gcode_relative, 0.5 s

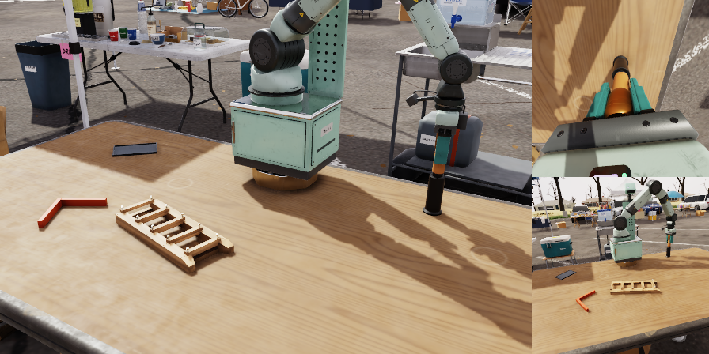R 2 445 158, -1 -1 -100, -98 -19 1, 35. Camera 1232 675 616, -78 -47 -40, -52 86 0

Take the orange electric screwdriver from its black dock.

G91 G1 X0.3 Y1.2 Z48.8 A0.0 B0.0 C0.0 S0.0
